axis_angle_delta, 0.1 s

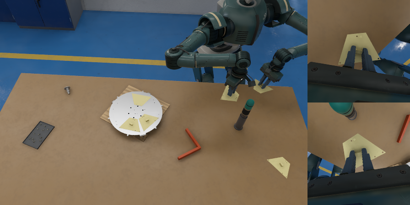R 373 -277 213, 4 -2 -100, 34 -94 3, 17. L 337 -5 97, 1 -25 -97, -100 -3 0, 17. Base. Camera 929 -966 1173, -55 26 -80, 43 90 0

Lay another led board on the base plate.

right position: -1.8 2.7 -2.3; rotation: 0.08 0.47 0.88 3.9; gripper: 1.1
left position: 0.0 0.0 0.0; rotation: -0.16 -0.01 0.99 0.1; gripper: 1.1
